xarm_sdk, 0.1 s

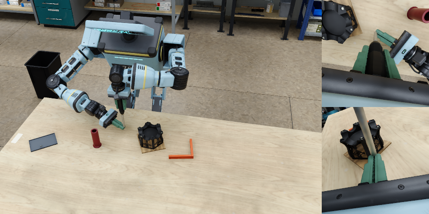R 481 38 845, 26 92 -29, 96 -28 -2, 2. L 485 49 997, -2 0 -100, -3 -100 0, 28. Base. Camera 1744 590 2098, -75 -19 -64, -23 97 -3
right.set_servo_cartesian([480.9, 37.7, 844.6, -177.0, -73.0, 70.9])
right.set_gripper_position(14)
left.set_servo_cartesian([485.3, 49.0, 996.9, 179.9, 1.1, -1.5])
left.set_gripper_position(217)
base.move(0.0, 0.0, 0.0)

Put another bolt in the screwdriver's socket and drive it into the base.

right.set_servo_cartesian([480.5, 37.7, 845.6, -176.8, -73.3, 70.9])
right.set_gripper_position(0)
left.set_servo_cartesian([485.6, 48.0, 995.9, 180.1, 0.6, -0.3])
left.set_gripper_position(0)
base.move(0.0, -0.2, 0.0)
